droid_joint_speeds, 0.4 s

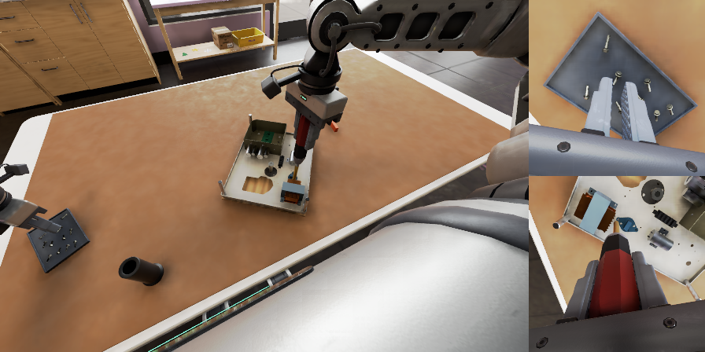R joints 108 65 -103 125 -82 88 -36, 351 -245 960, -1 0 -100, 100 9 -1, 31. L joints 71 57 -87 74 -97 75 -18, 491 394 792, 0 0 -100, -59 -81 0, 11. Torso joints 384. Base. Head -25 54. Camera 106 -31 1247, 53 -25 -81, -42 -91 0

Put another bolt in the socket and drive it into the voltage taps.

[-0.03, -0.05, -0.01, -0.04, -0.01, -0.01, 0.00, 1.00, -0.07, -0.02, -0.01, -0.06, -0.01, -0.08, -0.31, 0.90, 0.000, 0.000, 0.000, 0.000, 0.00, 0.00]
